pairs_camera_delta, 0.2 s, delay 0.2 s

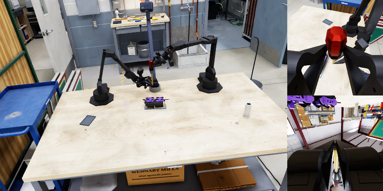R 65 -85 1760, 68 27 -69, 73 -40 56, 2. L 62 -223 1667, -75 63 21, -21 -52 83, 30. Camera 1003, -9 -85 -52

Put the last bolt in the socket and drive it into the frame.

R: position x=+0 y=+0 z=-1 rotation rx=-0.2 ry=+0.0 rz=-0.1 grip=-2 | L: position x=+1 y=-1 z=-1 rotation rx=+0.1 ry=+0.0 rz=+0.0 grip=-10
